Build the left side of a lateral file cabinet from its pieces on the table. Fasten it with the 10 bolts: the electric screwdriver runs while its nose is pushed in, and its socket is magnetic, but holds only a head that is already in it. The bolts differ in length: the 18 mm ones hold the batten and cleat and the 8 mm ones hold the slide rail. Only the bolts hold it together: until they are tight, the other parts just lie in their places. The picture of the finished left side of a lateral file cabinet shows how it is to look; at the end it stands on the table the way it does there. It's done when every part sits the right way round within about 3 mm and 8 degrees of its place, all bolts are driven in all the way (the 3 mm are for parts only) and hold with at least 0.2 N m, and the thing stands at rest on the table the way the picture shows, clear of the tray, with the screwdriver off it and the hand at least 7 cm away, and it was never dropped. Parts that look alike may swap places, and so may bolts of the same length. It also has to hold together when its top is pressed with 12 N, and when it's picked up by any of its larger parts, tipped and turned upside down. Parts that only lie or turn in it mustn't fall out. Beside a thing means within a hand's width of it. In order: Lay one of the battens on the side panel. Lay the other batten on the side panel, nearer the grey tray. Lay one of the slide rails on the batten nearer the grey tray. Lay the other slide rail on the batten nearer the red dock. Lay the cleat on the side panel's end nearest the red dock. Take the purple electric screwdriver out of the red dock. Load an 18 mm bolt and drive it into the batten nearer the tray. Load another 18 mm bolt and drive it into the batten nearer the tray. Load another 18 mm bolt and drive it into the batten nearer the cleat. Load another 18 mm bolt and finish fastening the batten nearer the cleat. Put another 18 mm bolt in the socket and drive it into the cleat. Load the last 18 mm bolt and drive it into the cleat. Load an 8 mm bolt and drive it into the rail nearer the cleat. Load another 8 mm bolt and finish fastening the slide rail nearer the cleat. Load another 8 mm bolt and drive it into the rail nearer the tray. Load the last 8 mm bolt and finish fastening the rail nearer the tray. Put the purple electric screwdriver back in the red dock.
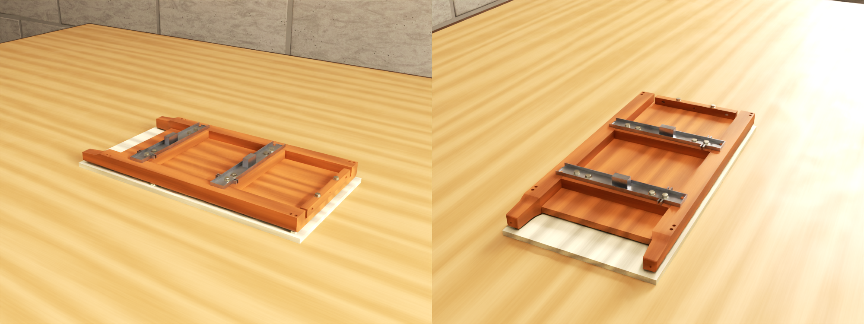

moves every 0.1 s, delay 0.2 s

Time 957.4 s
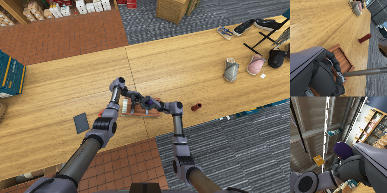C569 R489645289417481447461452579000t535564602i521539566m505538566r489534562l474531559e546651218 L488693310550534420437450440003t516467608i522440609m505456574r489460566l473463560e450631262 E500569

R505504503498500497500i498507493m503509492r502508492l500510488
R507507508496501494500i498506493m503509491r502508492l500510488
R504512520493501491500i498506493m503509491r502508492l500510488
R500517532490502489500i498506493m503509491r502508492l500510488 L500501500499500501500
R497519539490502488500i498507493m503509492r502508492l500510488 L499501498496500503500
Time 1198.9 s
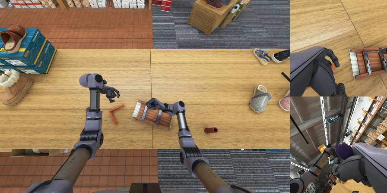C569 R500669299413483453462460583000t535564602i521539566m505538566r489534562l474531559e556652230 L446678317544561434483433427025t515482608i523426610m505457574r489460566l473462560e432643252 E500569

R501490500i498507493m504509492r503508492l501510487 L458472506519497515500
R501487500i498507493m504509492r503508492l501510488 L459471501520499515500
R509480502500502499500i498507493m504509492r503508492l501510488 L462472497521501515500
R520474505499504498500i498507493m504509492r503508492l501510488 L466473492521502515500
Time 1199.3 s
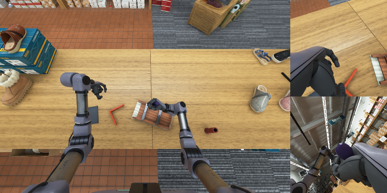C569 R499664293414483452462458583000t535564602i521539566m505538566r489534562l474531559e555650224 L424664317532584456501454411025t515482608i523426610m505457574r489460566l473462560e418641241 E500569

R533474507497508497500i498507493m504509492r503508492l501510487 L477478483520504514500
R542475509495511496500i498507493m504509492r503508492l501510487 L487481476519505513500
R546478508494512495500i498507493m504509491r503508492l501510487 L498490475513505509500
R548479509494513495500i497507493m504509491r503508492l501510488 L504497478508504505500
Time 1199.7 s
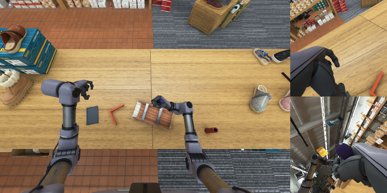C569 R510657300410484459467461586000t535564602i521539566m505538566r489534562l474531559e565653222 L412655320510598485504485401025t515482608i523426610m505457574r489460566l473462560e406643232 E500569

R549481512493514496500i497507493m504509492r503508492l501510488 L505501486504502502500
R548484513493514496500i497507493m504509492r503508492l501510488 L503502494502501501500
R550486513493514496500i497507493m504509492r503508492l501510488
R550488511493514497500i497507493m504509492r503508492l501510488
